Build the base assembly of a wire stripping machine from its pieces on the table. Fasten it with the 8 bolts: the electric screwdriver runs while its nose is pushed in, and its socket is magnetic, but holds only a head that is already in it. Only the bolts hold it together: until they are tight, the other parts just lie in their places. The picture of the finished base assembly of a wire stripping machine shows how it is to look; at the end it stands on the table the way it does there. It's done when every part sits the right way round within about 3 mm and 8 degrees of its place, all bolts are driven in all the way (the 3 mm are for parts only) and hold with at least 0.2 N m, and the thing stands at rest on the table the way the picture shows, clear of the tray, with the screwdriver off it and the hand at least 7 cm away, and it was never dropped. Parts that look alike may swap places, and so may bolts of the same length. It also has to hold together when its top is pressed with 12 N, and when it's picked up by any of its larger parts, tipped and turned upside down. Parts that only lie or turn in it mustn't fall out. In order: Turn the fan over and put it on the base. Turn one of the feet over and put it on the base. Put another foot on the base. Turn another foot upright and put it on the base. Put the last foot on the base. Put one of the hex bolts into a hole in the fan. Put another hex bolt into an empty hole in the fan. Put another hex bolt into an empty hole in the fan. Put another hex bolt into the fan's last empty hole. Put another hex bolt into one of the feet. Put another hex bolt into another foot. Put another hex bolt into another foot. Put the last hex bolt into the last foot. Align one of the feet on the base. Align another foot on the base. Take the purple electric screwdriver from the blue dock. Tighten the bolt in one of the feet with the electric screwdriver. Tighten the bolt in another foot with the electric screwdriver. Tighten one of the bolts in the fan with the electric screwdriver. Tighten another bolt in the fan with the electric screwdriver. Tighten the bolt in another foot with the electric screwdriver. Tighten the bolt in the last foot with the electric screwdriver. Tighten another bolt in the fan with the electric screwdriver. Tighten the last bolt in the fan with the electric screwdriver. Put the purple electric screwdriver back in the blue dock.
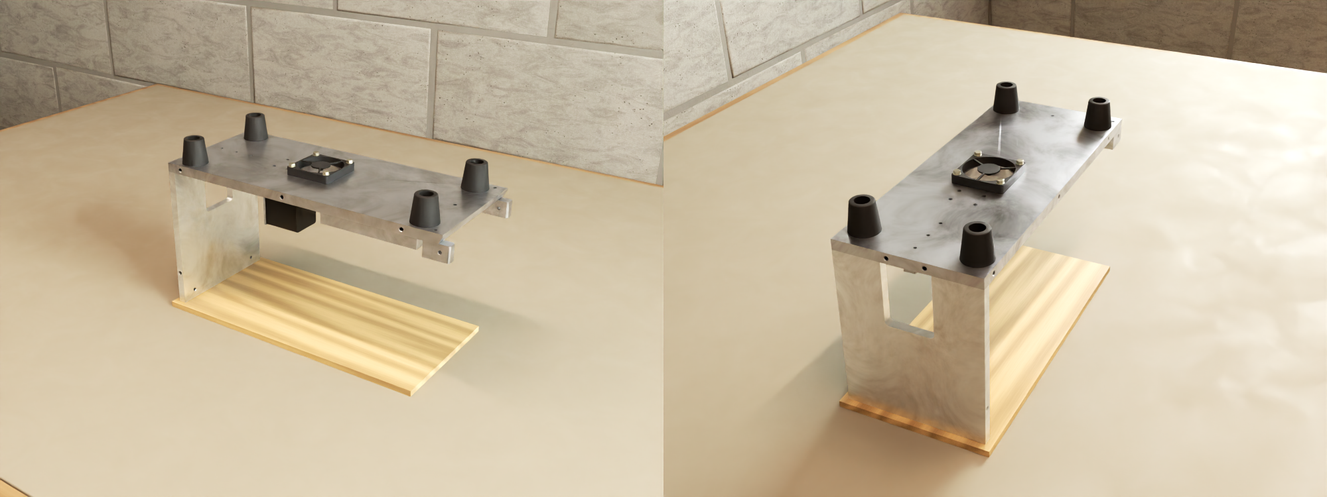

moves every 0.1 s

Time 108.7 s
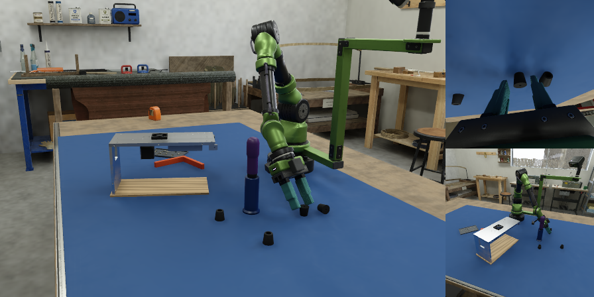C515 R559611505535582454579500561042e535499574

R499507500500500501500
R500505500
hold
hold
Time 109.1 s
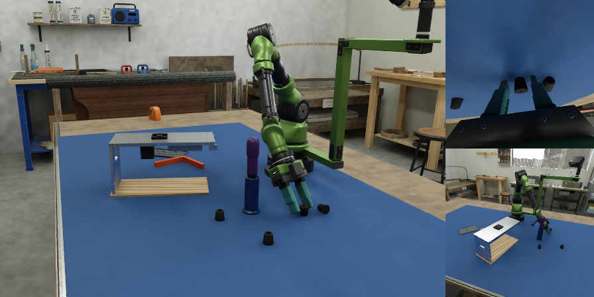C515 R559614505535582454579500561042e533501573

R500500501500500500476
hold
hold
hold
